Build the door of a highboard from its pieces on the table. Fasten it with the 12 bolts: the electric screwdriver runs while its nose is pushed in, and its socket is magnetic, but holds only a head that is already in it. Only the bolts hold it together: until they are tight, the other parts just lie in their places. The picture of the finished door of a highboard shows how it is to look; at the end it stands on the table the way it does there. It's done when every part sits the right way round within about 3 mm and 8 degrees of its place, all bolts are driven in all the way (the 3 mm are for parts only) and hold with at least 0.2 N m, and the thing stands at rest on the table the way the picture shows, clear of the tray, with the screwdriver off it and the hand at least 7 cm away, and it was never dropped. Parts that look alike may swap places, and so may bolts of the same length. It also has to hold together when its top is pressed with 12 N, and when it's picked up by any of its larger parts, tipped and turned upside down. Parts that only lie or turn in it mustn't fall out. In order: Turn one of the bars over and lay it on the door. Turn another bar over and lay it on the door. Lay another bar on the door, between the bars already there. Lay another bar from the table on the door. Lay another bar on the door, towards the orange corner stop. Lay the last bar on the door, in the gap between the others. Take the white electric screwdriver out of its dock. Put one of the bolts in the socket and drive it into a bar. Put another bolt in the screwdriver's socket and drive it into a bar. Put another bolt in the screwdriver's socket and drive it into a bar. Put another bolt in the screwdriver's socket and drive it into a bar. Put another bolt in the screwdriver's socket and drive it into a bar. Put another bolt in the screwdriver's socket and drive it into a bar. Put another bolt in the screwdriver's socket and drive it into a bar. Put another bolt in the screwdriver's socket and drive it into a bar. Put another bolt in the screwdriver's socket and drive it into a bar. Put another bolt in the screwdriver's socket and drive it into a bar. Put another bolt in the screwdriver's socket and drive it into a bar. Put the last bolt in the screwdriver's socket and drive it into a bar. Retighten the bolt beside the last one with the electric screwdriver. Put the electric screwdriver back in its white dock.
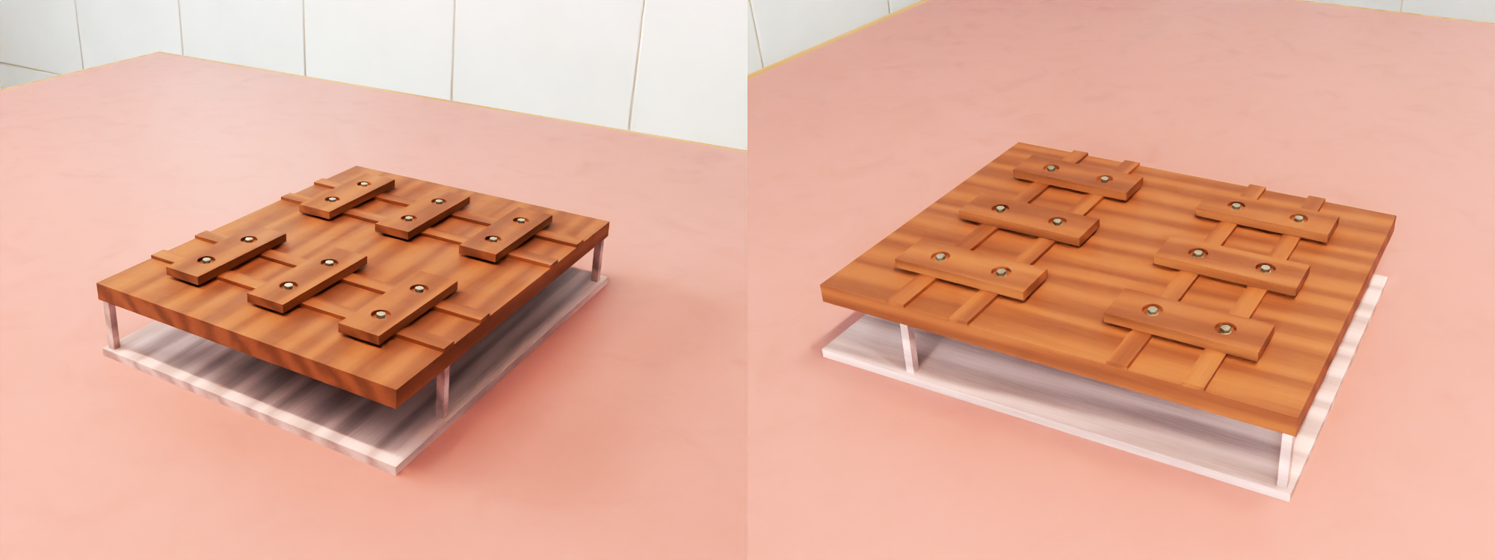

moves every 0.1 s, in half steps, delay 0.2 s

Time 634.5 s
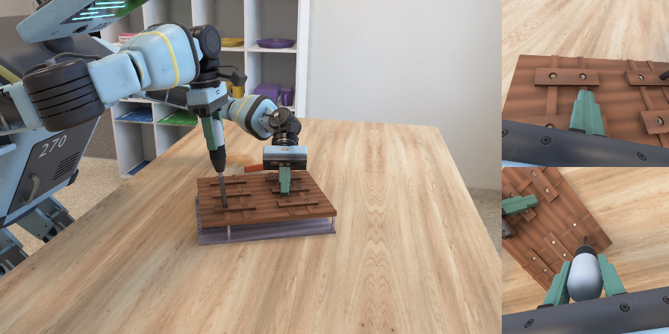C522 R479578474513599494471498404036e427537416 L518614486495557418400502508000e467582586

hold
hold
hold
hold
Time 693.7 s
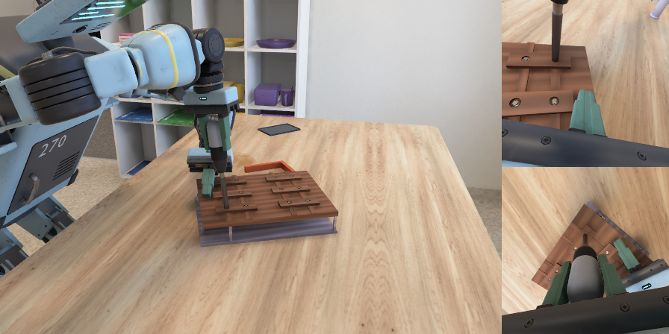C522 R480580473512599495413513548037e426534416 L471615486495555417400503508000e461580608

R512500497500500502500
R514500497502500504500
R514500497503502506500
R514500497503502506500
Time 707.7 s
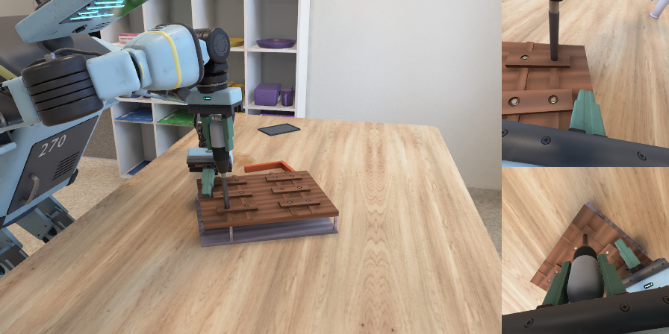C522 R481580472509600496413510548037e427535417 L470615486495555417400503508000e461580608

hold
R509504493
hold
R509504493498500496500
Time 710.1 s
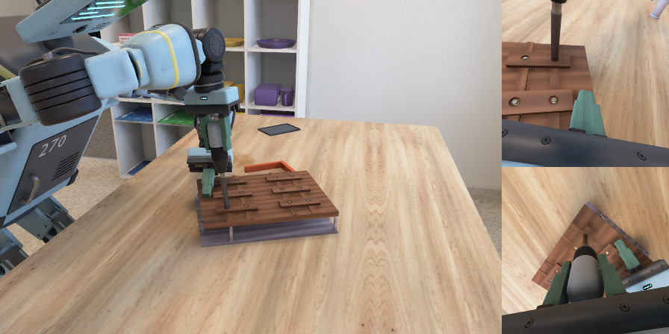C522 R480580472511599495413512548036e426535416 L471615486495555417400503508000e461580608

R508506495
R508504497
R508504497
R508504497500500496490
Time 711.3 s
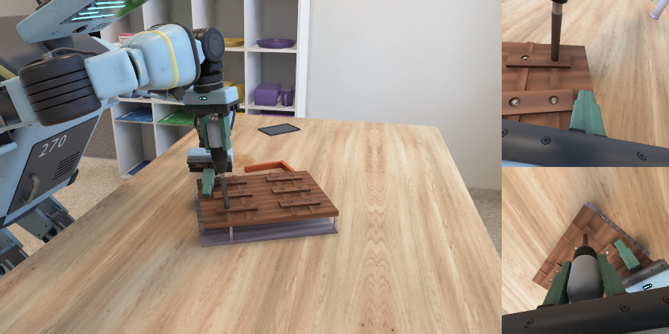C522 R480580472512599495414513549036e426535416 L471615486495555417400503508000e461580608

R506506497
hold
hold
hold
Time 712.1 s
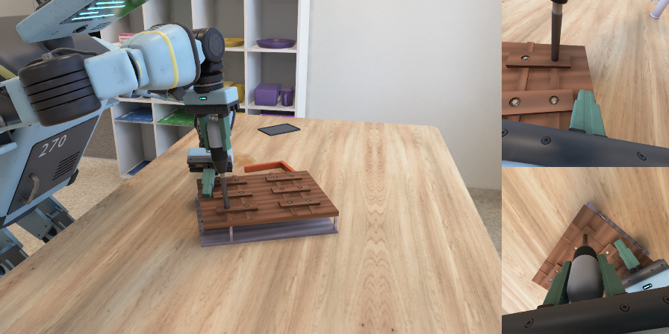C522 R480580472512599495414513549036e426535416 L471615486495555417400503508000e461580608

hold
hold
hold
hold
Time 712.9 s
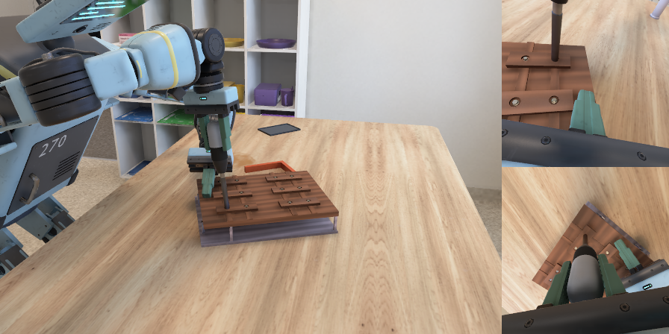C522 R480580472512599495414513549036e426535416 L471615486495555417400503508000e461580608

hold
hold
hold
hold
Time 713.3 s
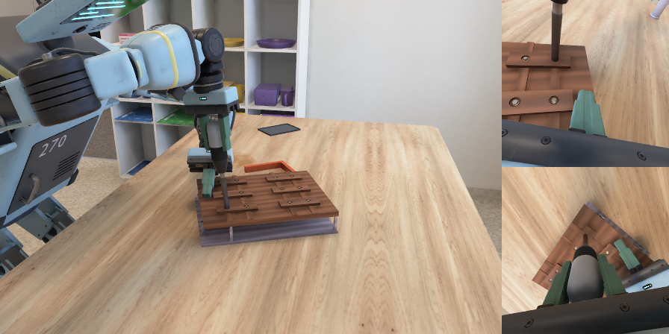C522 R480580472512599495414513549036e426535416 L471615486495555417400503508000e461580608

hold
hold
L499556506
L499546506
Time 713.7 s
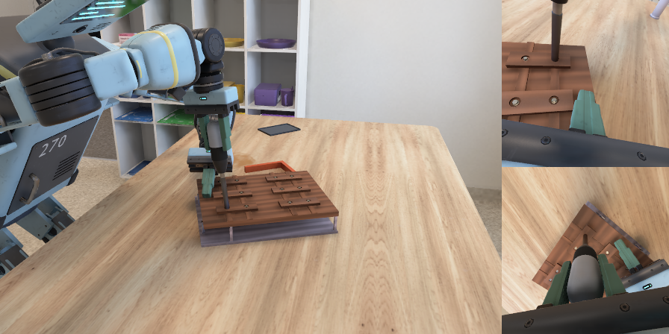C522 R480580472512599495414513549036e426535416 L471615486495555417400503508000e461580608

L498536504
L498524504
L498512504
L498500502
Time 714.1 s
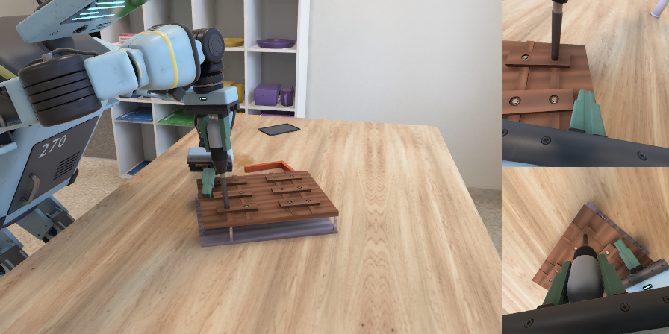C522 R480580472512599496414512549036e426535415 L471615487494557418400502508000e462579608

R504504498500500496500 L500486500
L502470498
L508468495
L523478488
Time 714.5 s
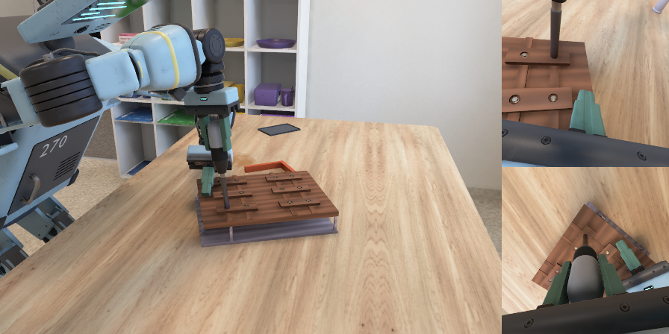C522 R480580472512599496413512549036e426535415 L470613487494560420400501508000e463577607

L538488478
L548496473
R504504498 L546504475
L531514485e506502479
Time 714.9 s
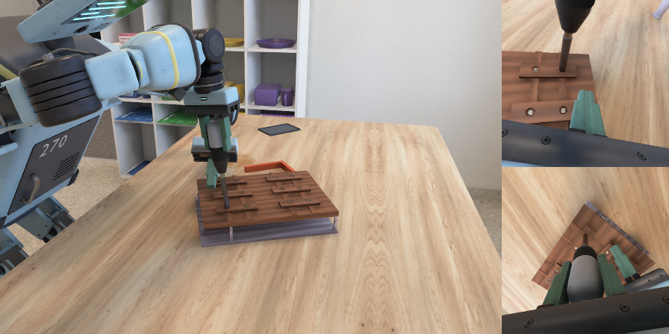C522 R480580472512599496414512549036e426535415 L476608484494560420400501508000e465575602

L515520492
L506520497
L502522500
L500516500
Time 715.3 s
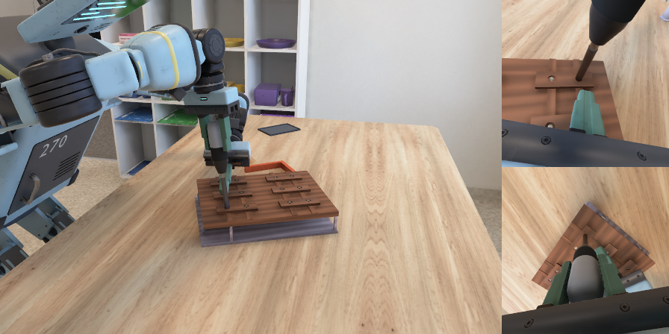C522 R480580472512599496414512549036e426535415 L482611481494560420400501508000e466577599

L500512500
L500510500
R504506498 L500510500
R504504498 L500512500
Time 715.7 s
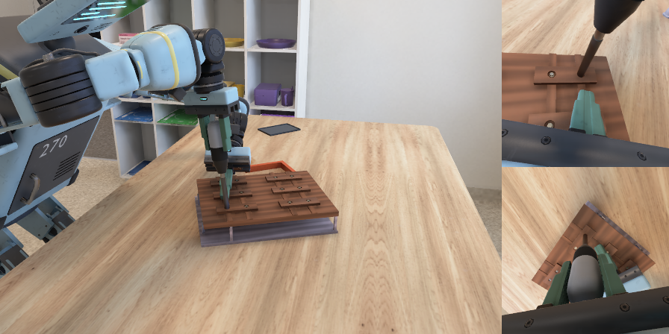C522 R480580472512599496414512549036e426535415 L482614481494560420400501508000e465578599

L500518500
L500524500
L500532502
L500538502
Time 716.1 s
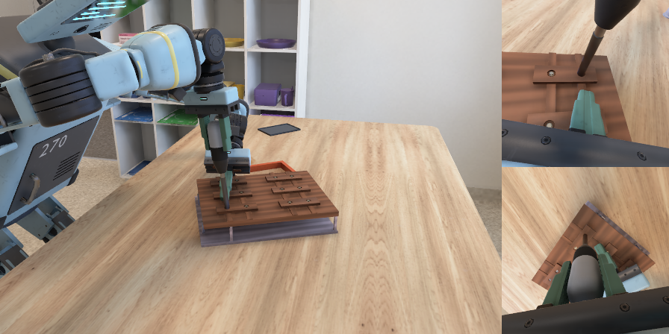C522 R480580472512599496414513549036e426535415 L482614480494559419400501508000e465579599

L500544502
L498550502
L498552504
hold
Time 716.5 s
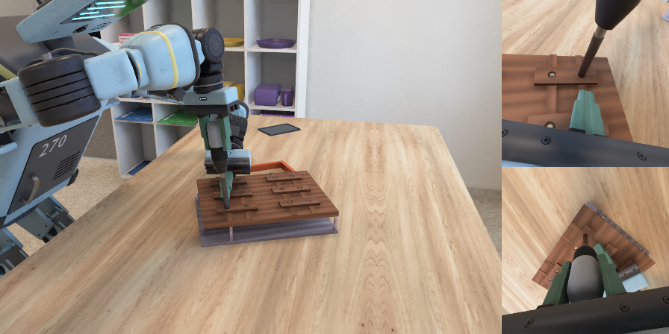C522 R480580472512599496414513549036e426535415 L482614480495557418400502508000e464580599

hold
hold
hold
hold
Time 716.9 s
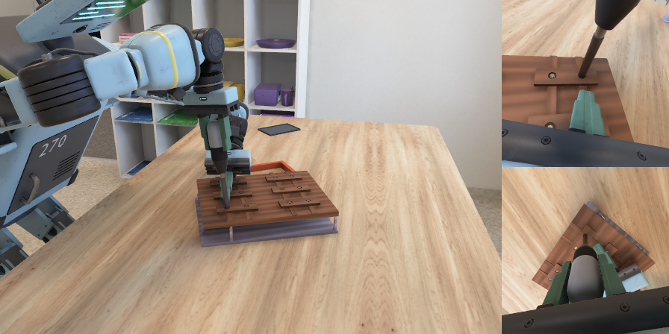C522 R480580472512599496414513549036e426535415 L482614480495556417400503508000e464581600

hold
hold
R506504497498488498500e498494498
R506506497496474498500
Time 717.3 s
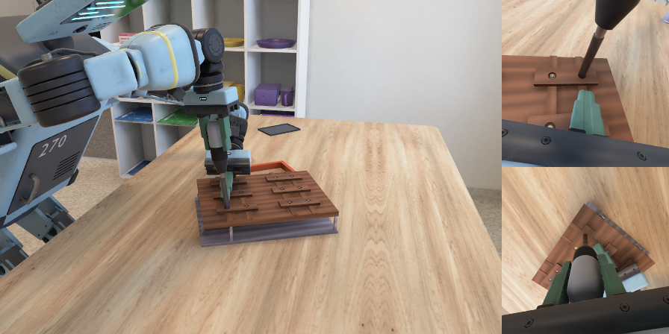C522 R480580472512599496414513549036e426535415 L482614480495556417400503508000e464581600

R506504497494468499500
R506504497494466499500
R506504497496466498500
R506504497496466498500
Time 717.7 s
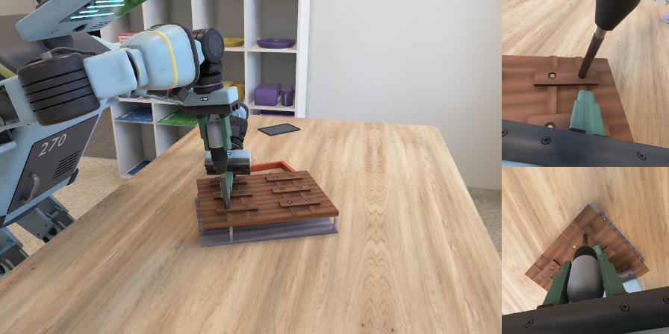C522 R480580472512599496406513531036e426535415 L482614480495556417400503508000e464580599

R506504497496464498500
R506504499496464496500
R506504499496466496500
R506504499496466496500
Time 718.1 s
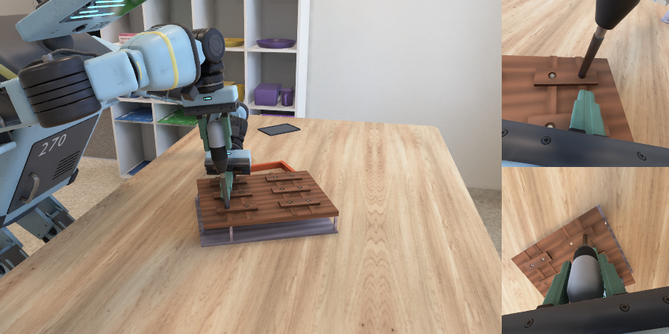C522 R480580472512599496401512505036e426535415 L482614480495556417400503508000e464580599

R506504499496466496500
R506506499496466496500
R506506499498464496500
R506504499498464496500
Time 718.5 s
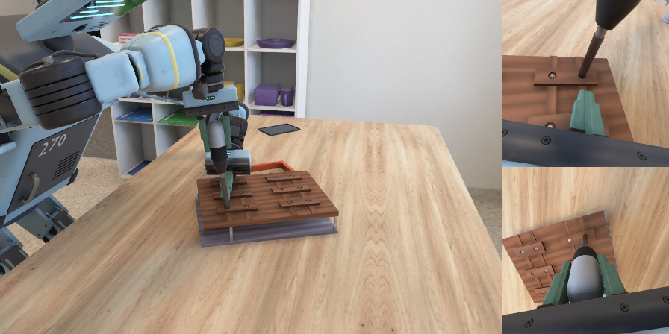C522 R480580472511599496403510480036e426536415 L482614480495556417400503508000e464580600

R506504499498466496500
R506504501498466498500
R506504501500464498500
R506504501500464498500
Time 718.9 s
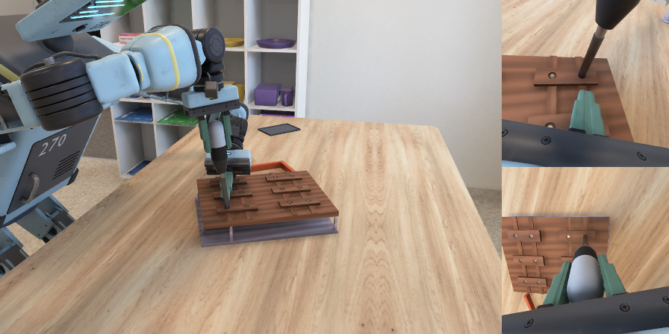C522 R480580472512599495411508455036e426536415 L482614480495556417400503508000e464580600

R506504501500466498500e495500492 L496554504
R506504501500466498500
R506504501502464498500
R506504501502464498500
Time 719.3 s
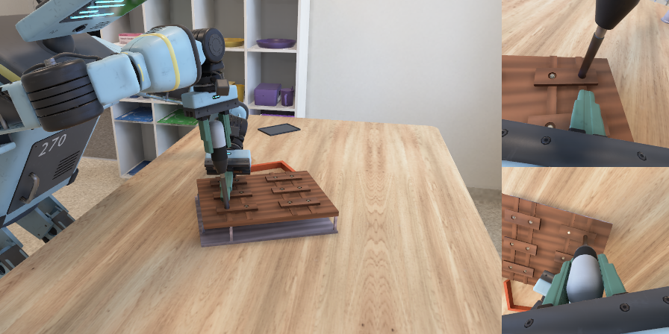C522 R480580472512599495425505434035e426536416 L482614480495556417400503508000e464581600

R506504501502466500500
R506506501502466500500
R504506502504476500500
hold
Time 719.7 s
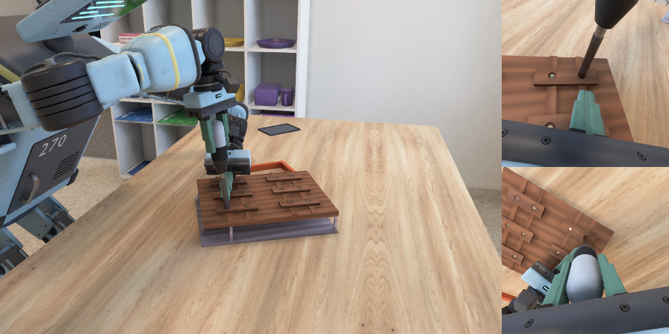C522 R480580472512599494445502417036e427537416 L482614480495556417400503508000e464581600

R504504502506498499500
hold
hold
R506508501
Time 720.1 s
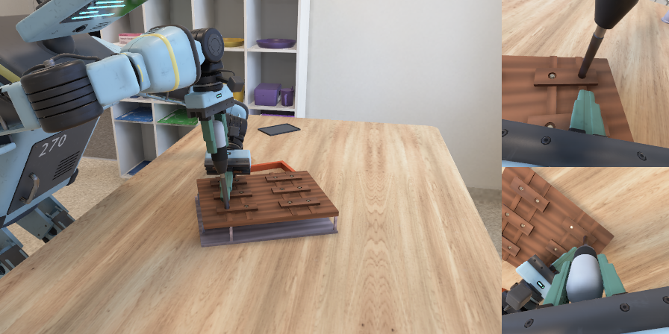C522 R480580472513599494451501413036e426537415 L482614480495556417400503508000e464581600

R506504501504500500500
hold
hold
R504504502504500500500
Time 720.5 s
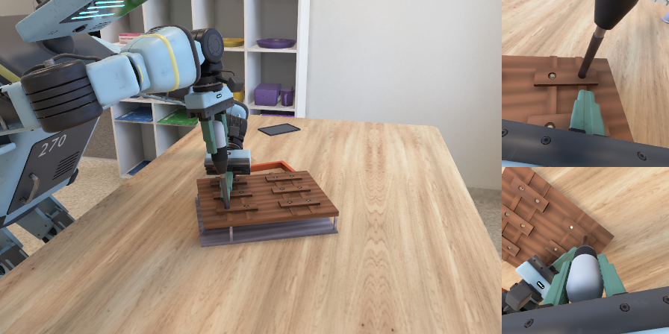C522 R480579472513599494451501413036e427537416 L482614480495556417400503508000e464581600

R504504502502500500500
hold
hold
R504502500
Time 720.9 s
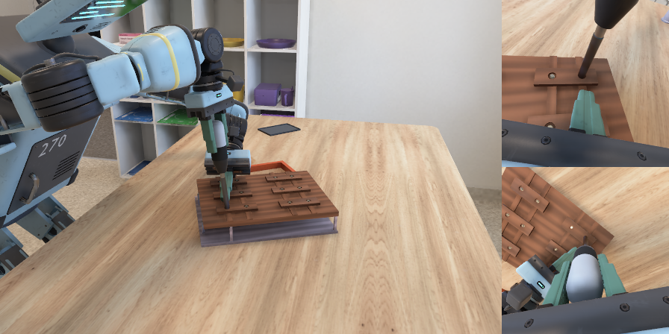C522 R480579472513599494451501413036e427537416 L482614480495556417400503508000e464581600

R506502499502500502500
hold
hold
hold
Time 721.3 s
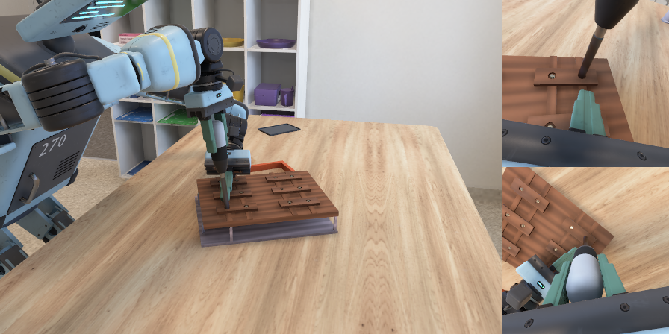C522 R480579472513599493451500413036e427537416 L482614480495556417400503508000e464581600

R504502500502500500500
hold
R504504500
hold
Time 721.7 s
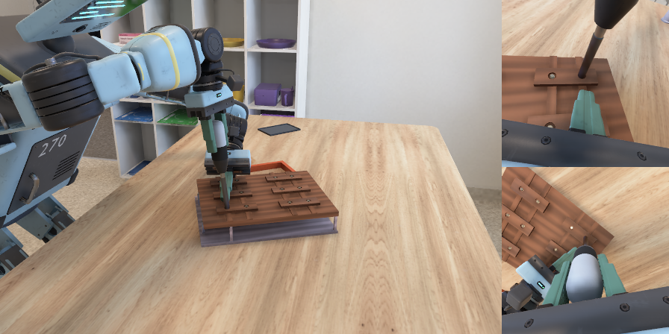C522 R480579472513599493451500413036e427537416 L482614480495556417400503508000e464581600

R504504498502500500500
hold
R506502497500500500500
hold
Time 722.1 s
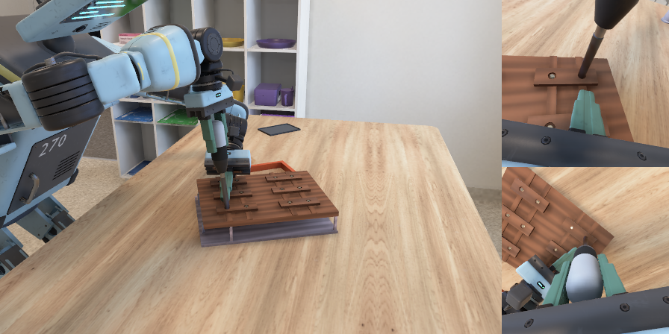C522 R480579472514599493451500413036e427536416 L482614480495556417400503508000e464581600

hold
R504502498
hold
hold
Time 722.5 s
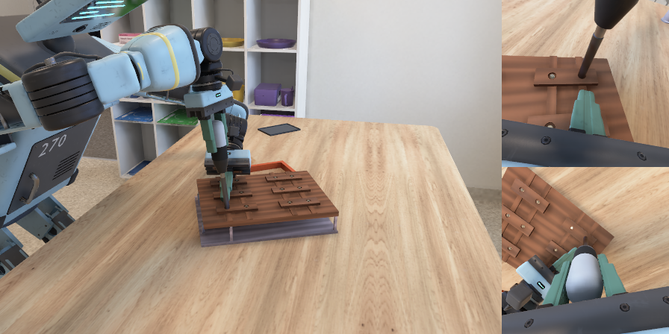C522 R480579472514599493451500413036e427536416 L482614480495556417400503508000e464581600

hold
hold
hold
hold
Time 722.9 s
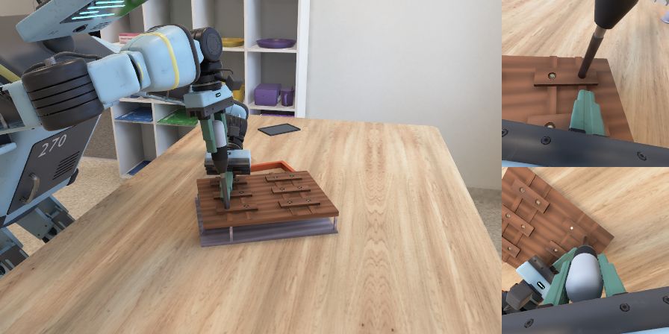C522 R480579472514599492451500413036e427536416 L482614480495556417400503508000e464581600

hold
hold
hold
hold
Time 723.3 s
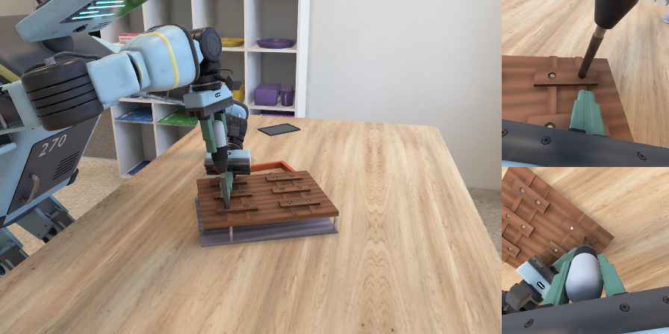C522 R480579472514599492451500413036e426536416 L482614480495556417400503508000e464581600

hold
hold
hold
hold
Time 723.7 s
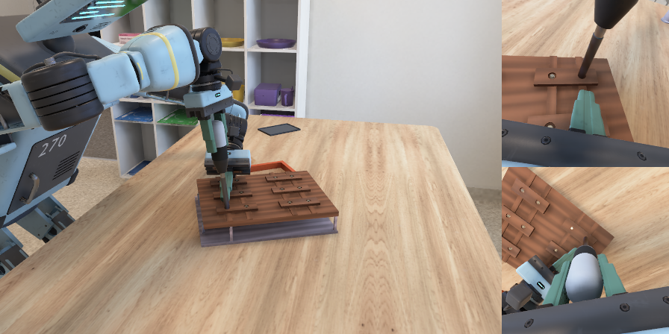C522 R480579472514599492451500413036e426536416 L482614480495556417400503508000e464581600

hold
hold
hold
hold
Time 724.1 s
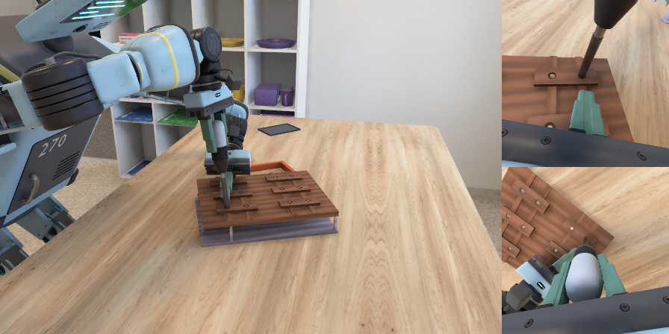C522 R480579472515599492451500413036e426536416 L482614480495556417400503508000e464581600

hold
hold
hold
hold
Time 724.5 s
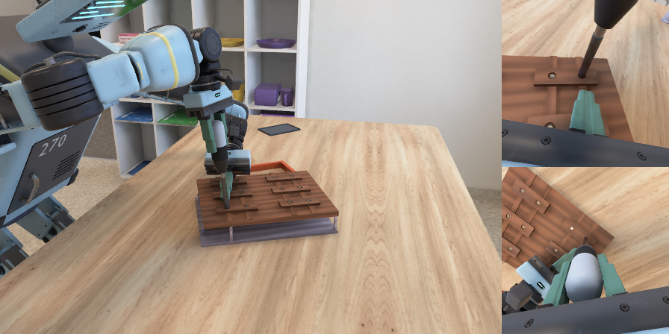C522 R480579472514599492451501413036e427536416 L482614480495556417400503508000e464581600

hold
hold
hold
hold
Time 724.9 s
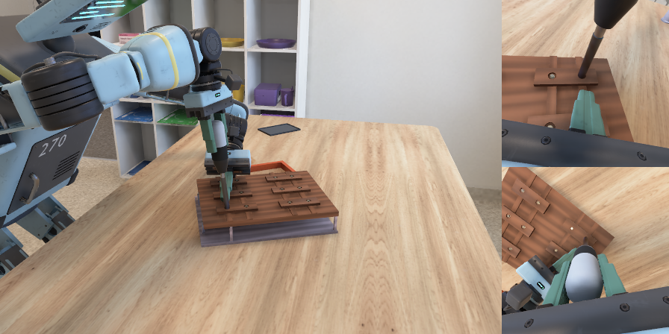C522 R480579472515599492451500413036e426536416 L482614480495556417400503508000e464581600

hold
hold
hold
hold
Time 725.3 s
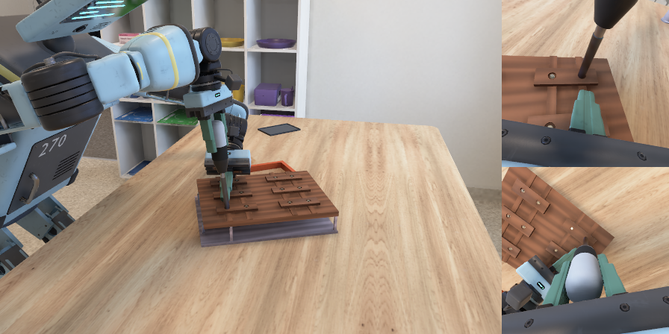C522 R480579472515599492451501413036e426536416 L482614480495556417400503508000e464581600

hold
hold
hold
hold
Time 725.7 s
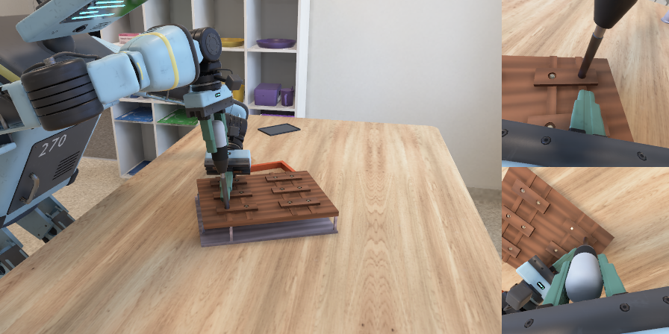C522 R480579472515599492451501413036e426536416 L482614480495556417400503508000e464581600

hold
hold
hold
hold
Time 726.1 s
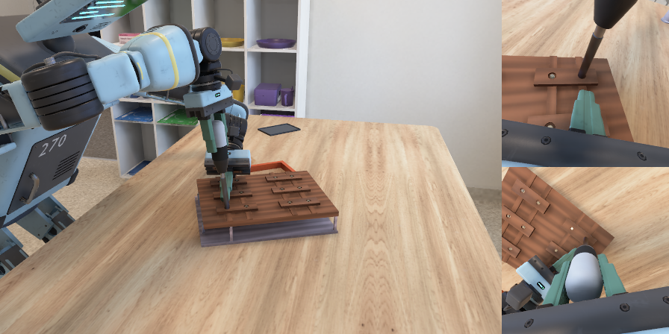C522 R480579472515599492451500413036e426536416 L482614480495556417400503508000e464581600

hold
hold
hold
hold
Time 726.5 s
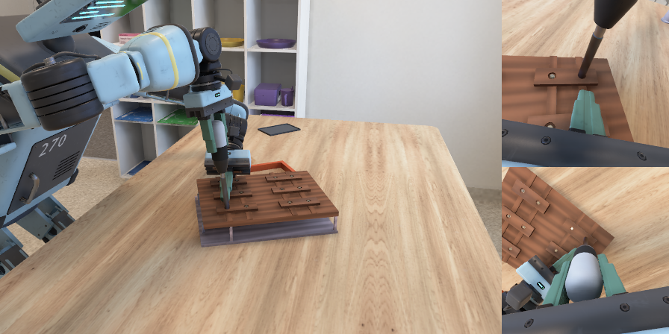C522 R480579472515599492451501413036e426536416 L482614480495556417400503508000e464581600

hold
hold
hold
R506504497
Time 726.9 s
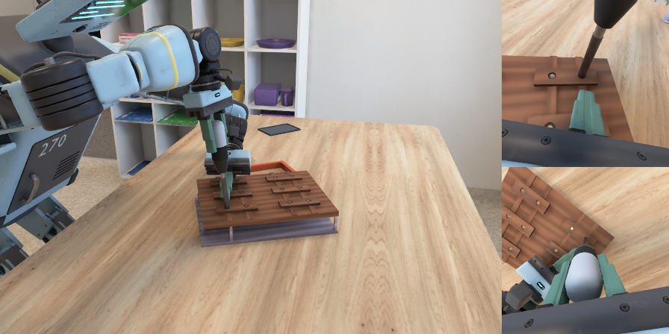C522 R480579472515599492451501413036e426536416 L482614480495556417400503508000e464581600

hold
hold
hold
hold
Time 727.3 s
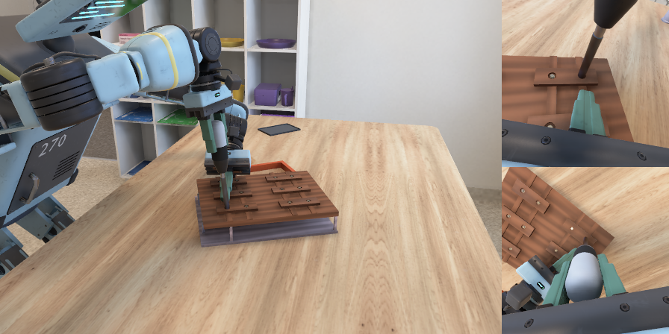C522 R480579472515599492451501413036e426536416 L482614480495556417400503508000e464581600

hold
hold
hold
hold
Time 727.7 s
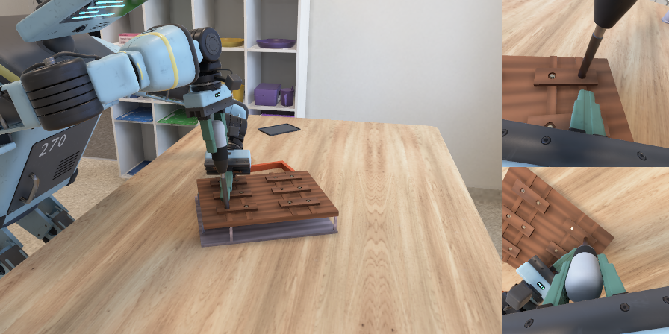C522 R480579472515599492451501413036e426536416 L482614480495556417400503508000e464581600

hold
hold
hold
hold
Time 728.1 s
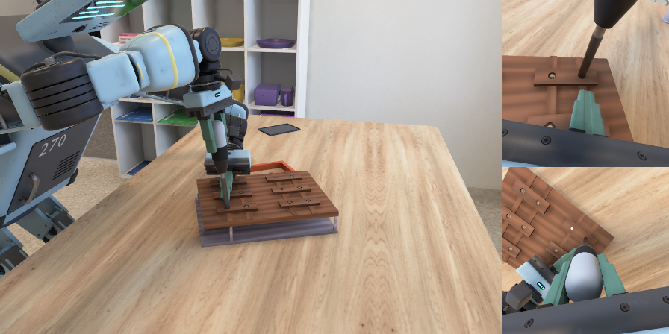C522 R480579472515599492451501413036e426536416 L482614480495556417400503508000e464581600

hold
R504504498
hold
hold
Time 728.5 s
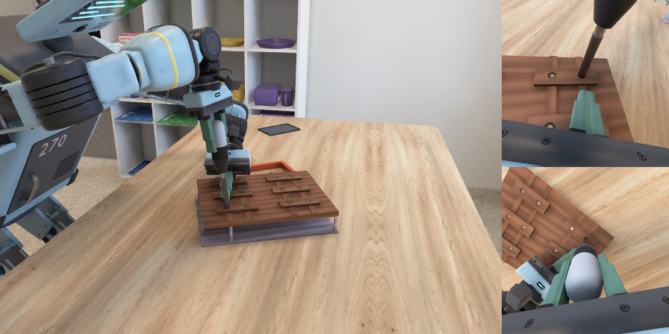C522 R480579472515599492451501413036e426536416 L482614480495556417400503508000e464581600

hold
hold
hold
hold
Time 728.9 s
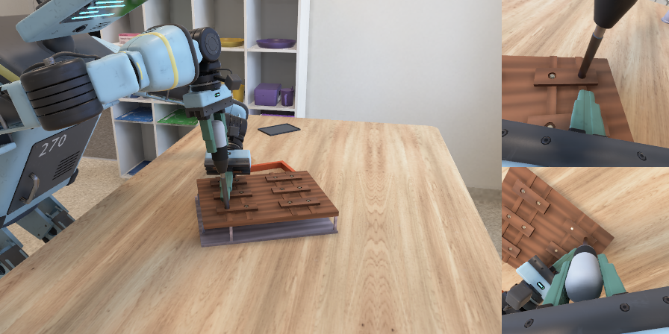C522 R480579472515599492451501413036e426536415 L482614480495556417400503508000e464581600

hold
hold
hold
hold
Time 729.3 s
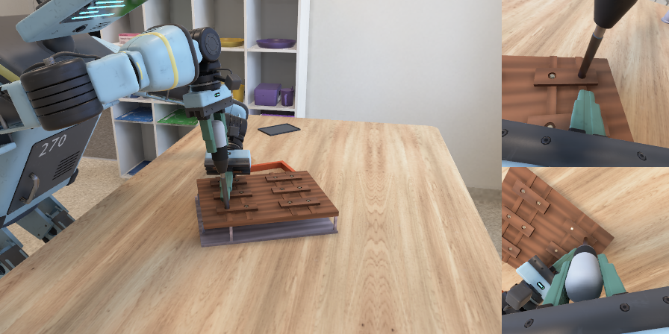C522 R480579472515599492451501413036e426536416 L482614480495556417400503508000e464581600

hold
hold
hold
hold
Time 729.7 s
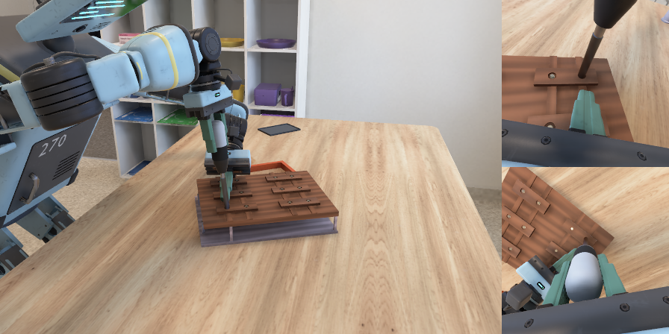C522 R480579472515599492451501413036e426536416 L482614480495556417400503508000e464581600

hold
hold
hold
hold
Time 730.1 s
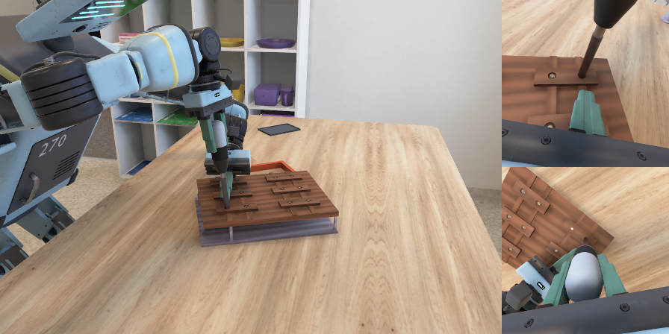C522 R480579472515598492451501413036e426536416 L482614480495556417400503508000e464581600

hold
hold
hold
hold
